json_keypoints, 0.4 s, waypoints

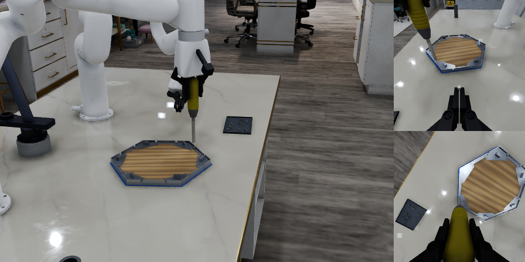R 498 98 203, 0 0 -100, -75 -67 0, 34. L 410 256 95, 0 -85 -52, -100 0 0, 2. Camera 814 -1153 620, -22 89 -39, 97 23 -2
{"right": {"points": [497.7, 98.6, 323.3, 518.0, 116.4, 203.3, 477.8, 80.4, 203.3]}, "left": {"points": [410.3, 358.5, 157.1, 399.2, 256.0, 94.6, 421.1, 256.0, 94.6]}}

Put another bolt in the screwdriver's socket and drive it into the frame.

{"right": {"points": [497.2, 99.3, 334.5, 496.8, 109.1, 214.5, 497.7, 88.8, 214.5]}, "left": {"points": [410.2, 358.5, 157.1, 399.8, 256.1, 94.6, 420.3, 256.0, 94.6]}}
